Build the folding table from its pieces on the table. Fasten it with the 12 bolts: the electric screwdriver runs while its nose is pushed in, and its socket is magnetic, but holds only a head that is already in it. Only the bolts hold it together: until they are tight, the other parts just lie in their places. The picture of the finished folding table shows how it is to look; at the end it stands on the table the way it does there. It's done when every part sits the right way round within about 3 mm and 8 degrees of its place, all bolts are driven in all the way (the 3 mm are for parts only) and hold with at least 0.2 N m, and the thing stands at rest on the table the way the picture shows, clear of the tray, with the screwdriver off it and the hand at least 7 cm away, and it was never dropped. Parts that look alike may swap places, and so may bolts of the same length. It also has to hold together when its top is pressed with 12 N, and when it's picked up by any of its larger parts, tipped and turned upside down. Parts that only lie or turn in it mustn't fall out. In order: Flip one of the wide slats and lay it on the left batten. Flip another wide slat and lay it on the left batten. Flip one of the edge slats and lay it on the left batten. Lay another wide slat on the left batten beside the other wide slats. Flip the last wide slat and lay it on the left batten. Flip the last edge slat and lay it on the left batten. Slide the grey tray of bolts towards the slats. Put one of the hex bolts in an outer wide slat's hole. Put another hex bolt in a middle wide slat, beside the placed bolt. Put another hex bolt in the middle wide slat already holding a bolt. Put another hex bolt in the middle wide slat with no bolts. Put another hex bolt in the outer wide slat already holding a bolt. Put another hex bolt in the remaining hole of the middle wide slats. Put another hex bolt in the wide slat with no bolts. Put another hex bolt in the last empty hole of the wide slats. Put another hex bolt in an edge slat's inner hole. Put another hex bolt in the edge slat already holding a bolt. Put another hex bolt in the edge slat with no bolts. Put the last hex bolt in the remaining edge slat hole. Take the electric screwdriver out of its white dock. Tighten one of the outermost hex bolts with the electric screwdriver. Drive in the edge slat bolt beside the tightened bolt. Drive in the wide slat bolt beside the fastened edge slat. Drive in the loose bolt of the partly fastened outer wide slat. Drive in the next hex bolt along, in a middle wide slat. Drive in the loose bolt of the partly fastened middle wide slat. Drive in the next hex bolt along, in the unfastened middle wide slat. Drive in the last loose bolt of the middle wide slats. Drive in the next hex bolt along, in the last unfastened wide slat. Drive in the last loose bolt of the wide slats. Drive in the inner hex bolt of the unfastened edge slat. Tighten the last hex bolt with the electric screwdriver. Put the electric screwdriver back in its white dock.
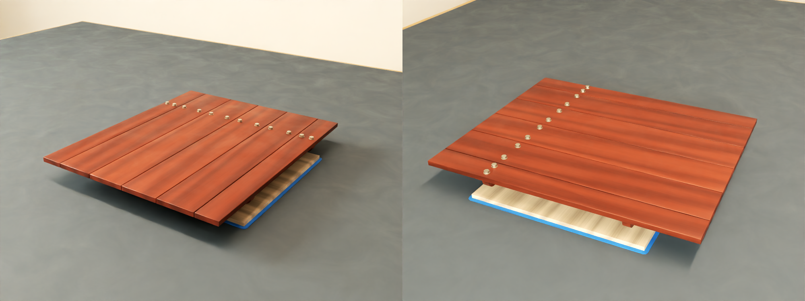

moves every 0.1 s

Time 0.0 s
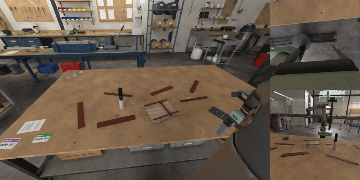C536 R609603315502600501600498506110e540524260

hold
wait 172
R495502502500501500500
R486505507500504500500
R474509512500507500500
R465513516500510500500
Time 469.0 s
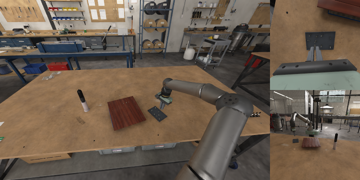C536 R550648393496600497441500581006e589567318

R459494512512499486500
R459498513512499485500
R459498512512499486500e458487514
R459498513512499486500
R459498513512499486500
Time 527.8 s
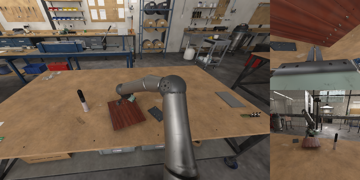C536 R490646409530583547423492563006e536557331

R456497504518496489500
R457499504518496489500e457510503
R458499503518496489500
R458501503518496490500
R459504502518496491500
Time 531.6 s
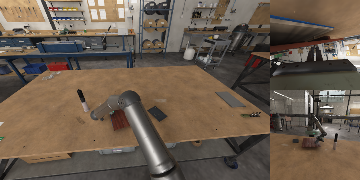C536 R455660410541538583414487548006e494578335

hold
R499502499
R500502500
hold
R499501500
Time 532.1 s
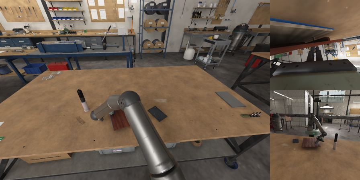C536 R455661410541539583414487548006e494579335

hold
R500501500
hold
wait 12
R500500500500500500514
R500500500500500500507
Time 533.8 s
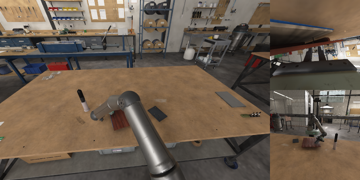C536 R455661410540539583414487548018e494579335

hold
hold
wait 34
R500498500
R501489499
R505480498498501501500e511485498
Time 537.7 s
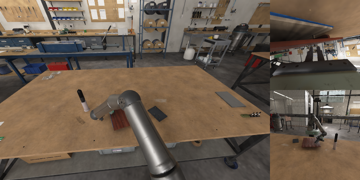C536 R455658409540539583414487548013e494577335

R519477496493506504500
R533482494487510507503
R539490492484512510500
R542497491483513511495
R543500492484513512500e541485502
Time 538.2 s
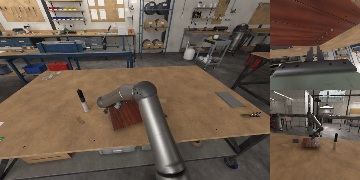C536 R474651406546565561427489568010e510565334

R543500492484514513500
R543500492485514514500
R542500492486513515500
R542501492487513515500e545493498
R542502493488514515500
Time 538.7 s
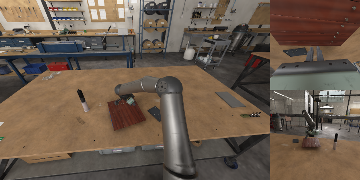C536 R497650403537588529449492586010e534559333

R542502492489514516500
R541501491490513517500
R541500491491513517500
R540500490491513517500e548503488
R540500490492513518500
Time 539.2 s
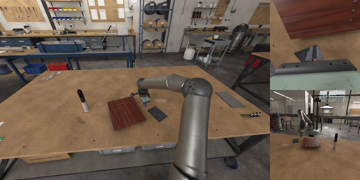C536 R521649400510599506475496597010e559558328

R540501490494514518500
R538506491495513517500
R535514493496512516500
R526523494497509513500
R517529494498506509500
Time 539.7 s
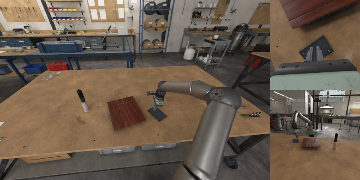C536 R539655396482598500496500600010e581563321

R508529497499504505500
R504525499e510515505
R501517499
R501509499
R500504500
